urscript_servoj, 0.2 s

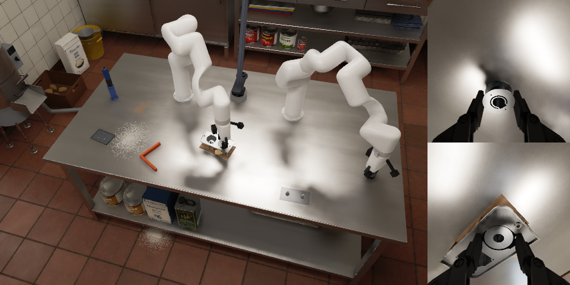R joints 43 18 1 120 0 42 -78, 418 19 836, 0 -1 -100, 84 53 -1, 55. L joints -27 31 -25 112 20 41 -13, 395 748 797, 0 0 -100, 78 -62 0, 48. Camera 1519 353 2156, -62 -22 -76, -28 96 -4
servoj([0.7584, 0.3195, 0.0159, 2.1023, -0.0083, 0.7294, -1.3549]) # right
rq_move(96) # right
servoj([-0.4791, 0.5407, -0.4419, 1.9611, 0.3442, 0.7117, -0.2297]) # left
rq_move(118) # left

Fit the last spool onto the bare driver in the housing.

servoj([0.7378, 0.2786, 0.0256, 2.1170, 0.0294, 0.7323, -1.3766]) # right
servoj([-0.4678, 0.5110, -0.4564, 1.9618, 0.3265, 0.7366, -0.2167]) # left
rq_move(170) # left
